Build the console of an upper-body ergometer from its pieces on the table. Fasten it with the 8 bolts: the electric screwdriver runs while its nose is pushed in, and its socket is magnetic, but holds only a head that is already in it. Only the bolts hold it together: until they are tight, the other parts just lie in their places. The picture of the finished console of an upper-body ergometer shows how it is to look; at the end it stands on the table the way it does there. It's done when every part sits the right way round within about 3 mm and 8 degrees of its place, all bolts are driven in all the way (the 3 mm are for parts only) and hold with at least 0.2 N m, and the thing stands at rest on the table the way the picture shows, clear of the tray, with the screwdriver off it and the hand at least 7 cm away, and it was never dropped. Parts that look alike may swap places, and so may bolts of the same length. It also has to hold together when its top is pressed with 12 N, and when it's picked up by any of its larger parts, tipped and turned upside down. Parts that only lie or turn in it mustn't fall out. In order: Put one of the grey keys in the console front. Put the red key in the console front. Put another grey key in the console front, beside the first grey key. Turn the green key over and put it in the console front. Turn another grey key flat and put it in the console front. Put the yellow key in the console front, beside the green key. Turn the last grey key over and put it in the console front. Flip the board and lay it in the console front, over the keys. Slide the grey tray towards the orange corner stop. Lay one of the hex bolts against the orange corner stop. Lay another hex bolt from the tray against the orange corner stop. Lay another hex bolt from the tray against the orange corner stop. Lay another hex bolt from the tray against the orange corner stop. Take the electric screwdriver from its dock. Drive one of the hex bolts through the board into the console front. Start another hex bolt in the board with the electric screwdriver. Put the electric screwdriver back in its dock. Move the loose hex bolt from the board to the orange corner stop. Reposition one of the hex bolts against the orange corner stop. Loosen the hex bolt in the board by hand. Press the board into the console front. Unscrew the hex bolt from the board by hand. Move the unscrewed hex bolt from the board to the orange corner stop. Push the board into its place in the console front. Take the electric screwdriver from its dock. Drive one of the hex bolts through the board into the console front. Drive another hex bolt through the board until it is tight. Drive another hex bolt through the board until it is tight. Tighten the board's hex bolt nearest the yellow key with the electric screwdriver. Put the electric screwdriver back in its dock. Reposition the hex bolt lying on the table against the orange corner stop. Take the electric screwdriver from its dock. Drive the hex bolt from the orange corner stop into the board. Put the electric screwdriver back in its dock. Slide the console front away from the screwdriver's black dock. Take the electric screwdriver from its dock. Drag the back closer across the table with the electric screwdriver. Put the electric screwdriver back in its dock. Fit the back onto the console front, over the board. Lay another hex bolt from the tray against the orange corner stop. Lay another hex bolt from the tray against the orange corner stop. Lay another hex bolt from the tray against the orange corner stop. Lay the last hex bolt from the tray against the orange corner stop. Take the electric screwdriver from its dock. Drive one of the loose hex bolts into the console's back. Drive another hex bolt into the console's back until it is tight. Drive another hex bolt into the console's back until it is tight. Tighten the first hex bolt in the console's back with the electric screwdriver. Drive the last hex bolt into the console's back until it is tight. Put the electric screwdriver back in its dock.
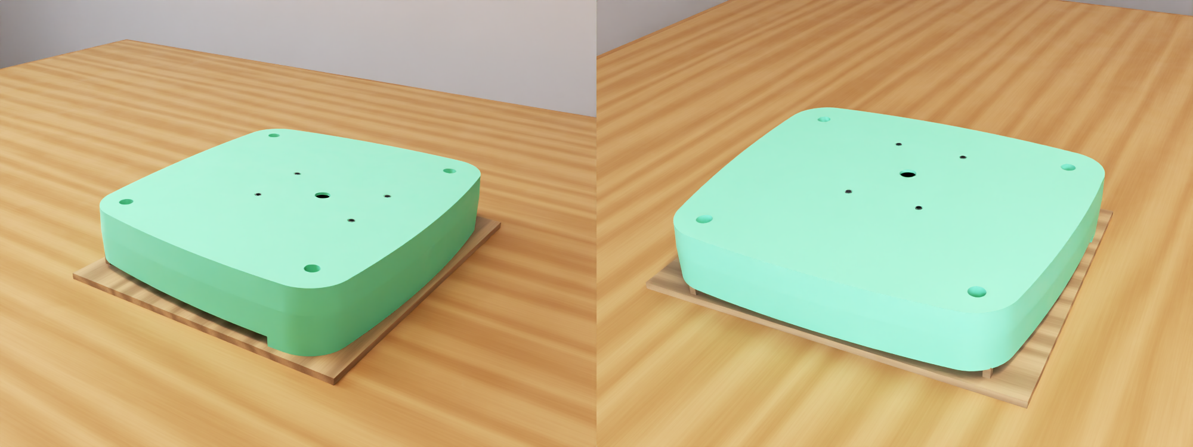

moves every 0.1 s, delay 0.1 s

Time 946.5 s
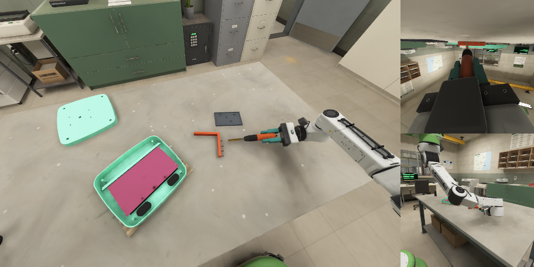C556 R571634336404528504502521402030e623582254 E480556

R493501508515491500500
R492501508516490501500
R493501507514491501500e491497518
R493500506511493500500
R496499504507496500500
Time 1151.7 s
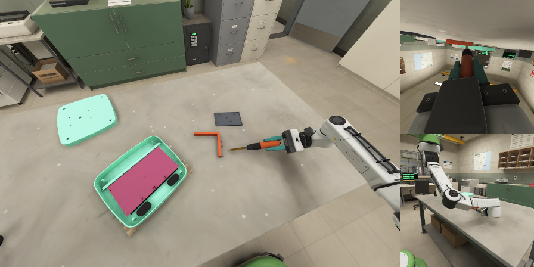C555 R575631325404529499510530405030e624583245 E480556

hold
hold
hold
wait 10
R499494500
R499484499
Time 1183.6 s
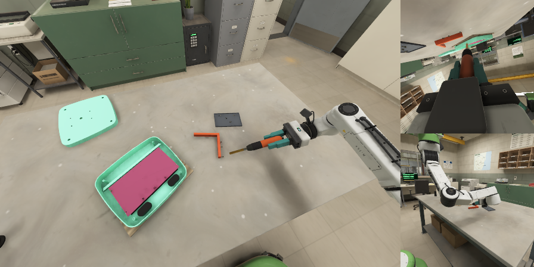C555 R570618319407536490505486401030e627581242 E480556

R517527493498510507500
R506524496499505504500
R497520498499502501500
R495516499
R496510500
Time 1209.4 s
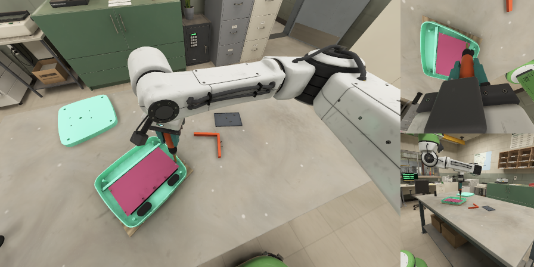C555 R476592307498600499598502480030e565539314 E480556

hold
hold
R500499500
R500499500500500499500
hold
hold
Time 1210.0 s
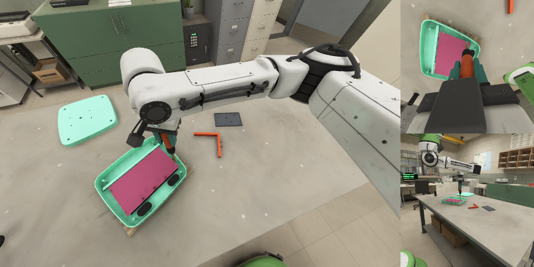C555 R475592307500600499598500482030e561538314 E480556

hold
hold
hold
hold
hold
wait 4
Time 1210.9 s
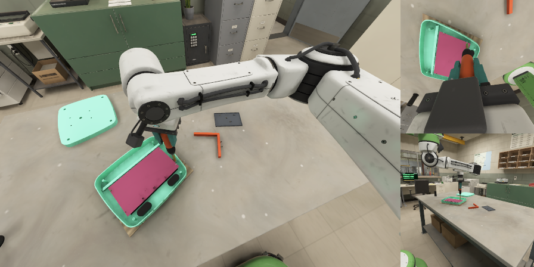C555 R475592307500600499598500482030e561538314 E480556

hold
hold
hold
hold
hold
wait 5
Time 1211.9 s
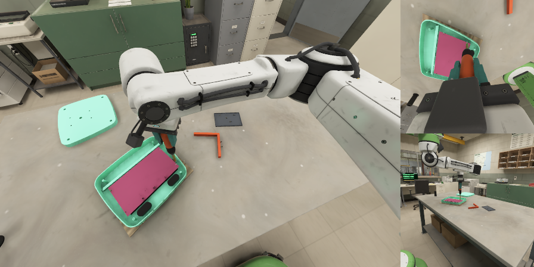C555 R475592307500600499598500482030e561538314 E480556

hold
hold
hold
hold
hold
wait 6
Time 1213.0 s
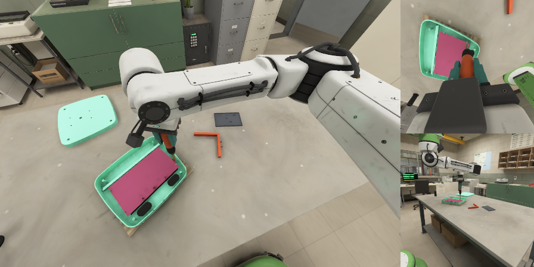C555 R475592307500600499598500482030e561538314 E480556

hold
hold
hold
hold
hold
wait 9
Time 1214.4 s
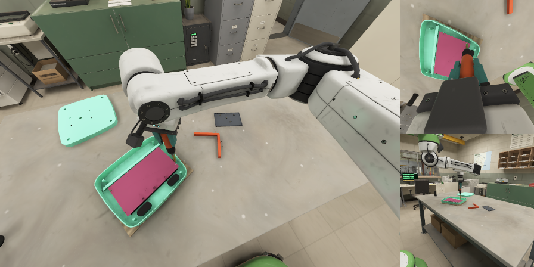C555 R475592307500600499598500482030e561538314 E480556

hold
hold
hold
hold
hold
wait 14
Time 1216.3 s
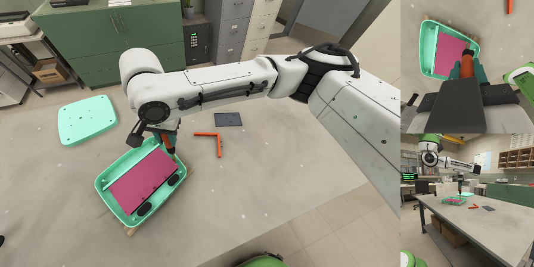C555 R475592307500600499598500482030e561538314 E480556

hold
hold
hold
hold
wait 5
R499504499
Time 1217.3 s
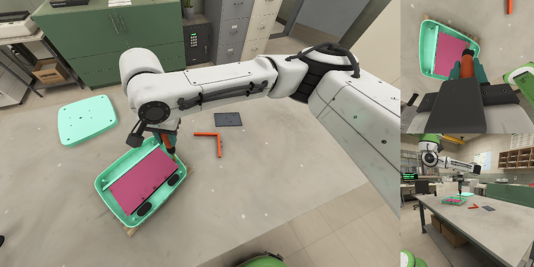C555 R475592307500600499598500482030e561538314 E480556

R498509498
R498511498
R500508499e500502499
R500505500
hold
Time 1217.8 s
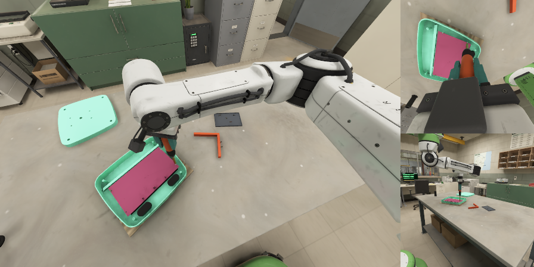C555 R475597306500600499598500482030e561541314 E480556

hold
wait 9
R501499499
hold
hold
R500500499
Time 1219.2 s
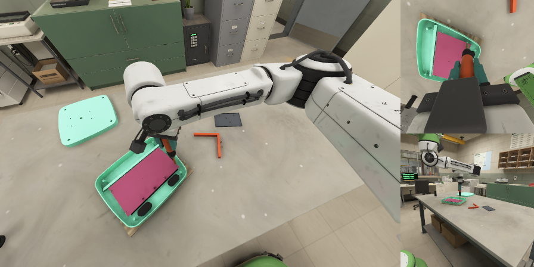C555 R475598306500600499598500482030e561541314 E480556

R500501499
R500501500
R500501500
R500501500
R500501500
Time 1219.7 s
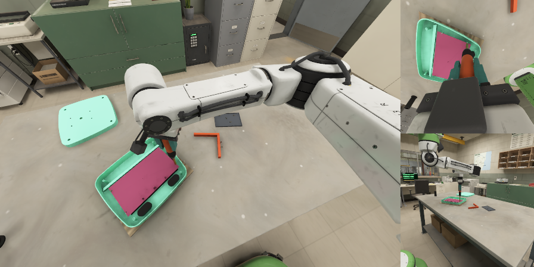C555 R475599306500600499598500482030e561542314 E480556

R500501500
R501501500
R501501500
R500499500
R500499500
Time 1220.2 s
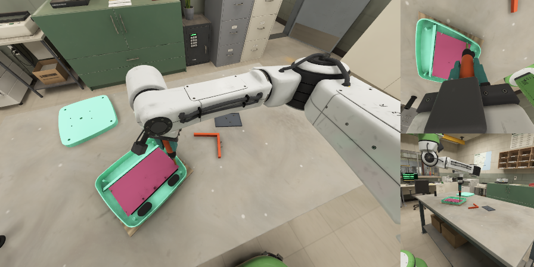C555 R475600306500600499598500482030e561543314 E480556

hold
hold
hold
hold
hold
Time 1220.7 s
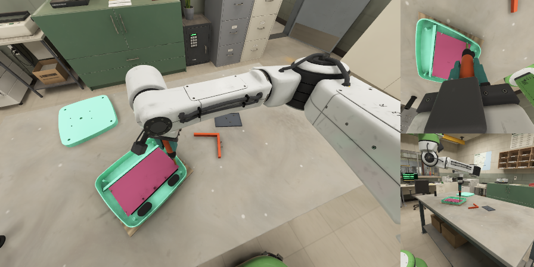C555 R475600306500600499598500482030e561543313 E480556

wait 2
R500500500
R500501500
hold
R500503500
hold
R500504499
hold
R501504499
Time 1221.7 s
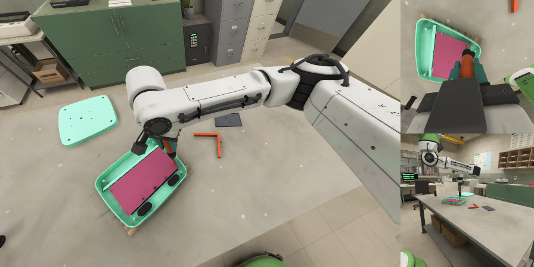C555 R475600306500600499598500482030e561543313 E480556

R501505499
R501504499
hold
R502503500
hold
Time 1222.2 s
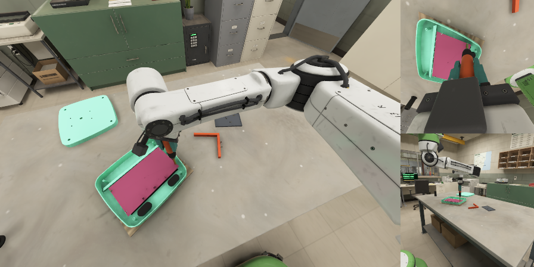C555 R475601306499600500598501483030e561543313 E480556

hold
R501504499
hold
R500502499
hold
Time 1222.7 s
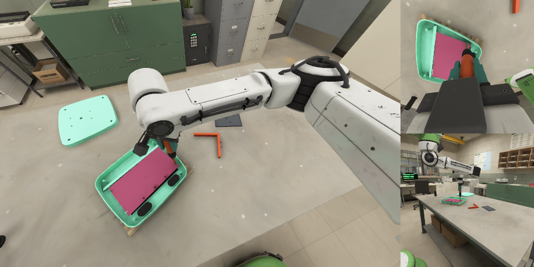C555 R475601306499600500598501482030e561544313 E480556

hold
hold
R500502498
hold
hold
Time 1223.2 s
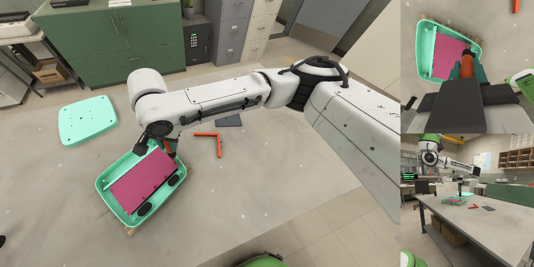C555 R475601306499600500598501482030e561544313 E480556

hold
hold
R501502498
hold
hold
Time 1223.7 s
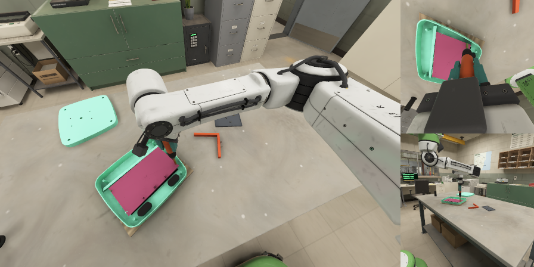C555 R475601306499600501598501482030e561544313 E480556

hold
hold
hold
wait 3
R501503499
hold
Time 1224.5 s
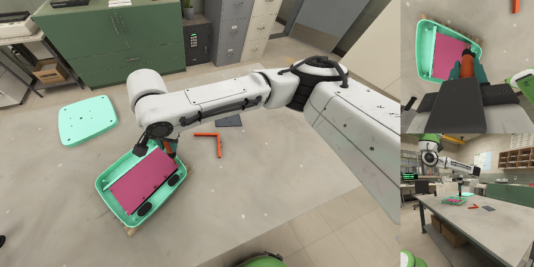C555 R475601306499600501598501483030e561544313 E480556

hold
R500503499
hold
hold
R501503498
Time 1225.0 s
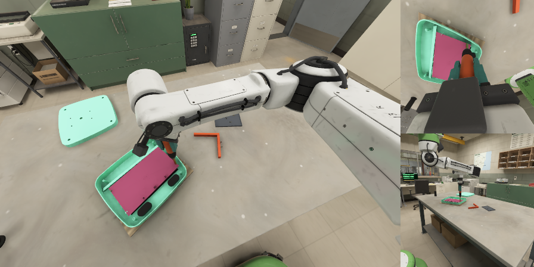C555 R475602306499600500598501483030e561544313 E480556

R501504498
hold
hold
hold
hold
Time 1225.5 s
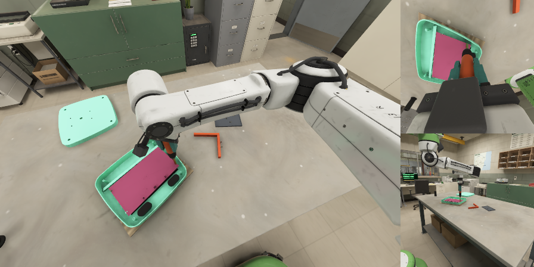C555 R475602306499600500598501483030e561544313 E480556

hold
hold
hold
hold
hold
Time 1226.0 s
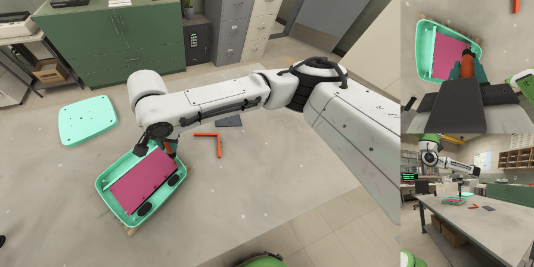C555 R475602306499600500598501482030e561544313 E480556

hold
hold
hold
hold
hold
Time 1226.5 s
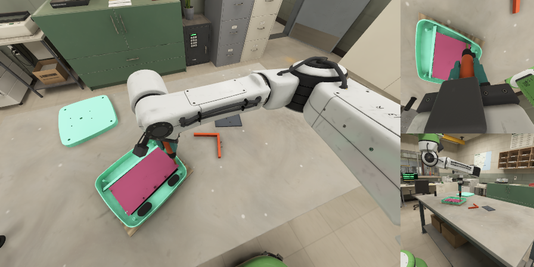C555 R475602306499600501598501482030e561544313 E480556

hold
hold
hold
hold
R501504499
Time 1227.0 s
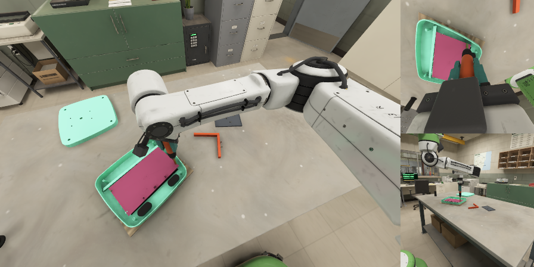C555 R475602306499600500598501482030e561544313 E480556

hold
R501504499
hold
hold
hold
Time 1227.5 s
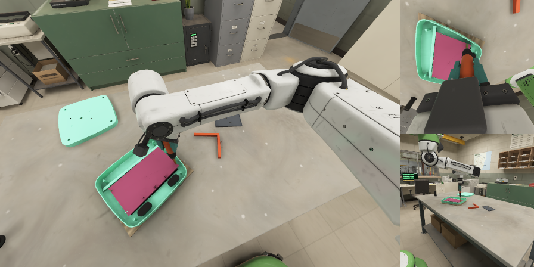C555 R475602306499600500598501483030e561544313 E480556

hold
hold
hold
hold
hold
